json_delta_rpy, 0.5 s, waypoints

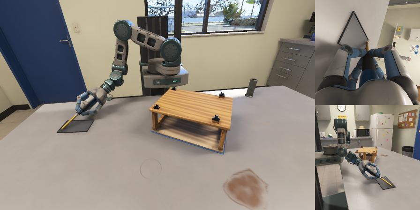R 347 -451 60, 56 -72 -41, -36 -66 66, 16, tips 0 -17 154, 17 0 155, 0 17 155, -17 0 155. Base. Camera 1024 -125 448, -86 10 -51, 14 99 -4

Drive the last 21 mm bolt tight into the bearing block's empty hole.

{"arm": {"position": {"x": 1.2, "y": 0.4, "z": 6.2}, "rotation": {"roll": 0.1, "pitch": -0.2, "yaw": 0.2}, "grip": 0.01, "thumb": {"thumb_x": 0.0, "thumb_y": 18.1, "thumb_z": -10.0}, "index": {"index_x": -28.9, "index_y": 0.0, "index_z": -20.0}, "middle": {"middle_x": 2.0, "middle_y": -33.9, "middle_z": -26.0}, "ring": {"ring_x": 30.9, "ring_y": 0.0, "ring_z": -21.1}}, "base": {"forward": 0.8, "left": -0.1, "turn_left": 0.0}}
